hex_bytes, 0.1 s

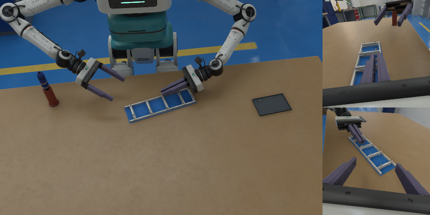R -250 1067 957, 85 42 -32, -35 0 -94, 109. L -42 1111 964, -92 25 -31, -33 -1 95, 6. Base. Camera 1920, -4 78 62, 100 5 0

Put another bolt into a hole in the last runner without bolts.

8008008008008008002557FC7FB802800800800FF6800800800
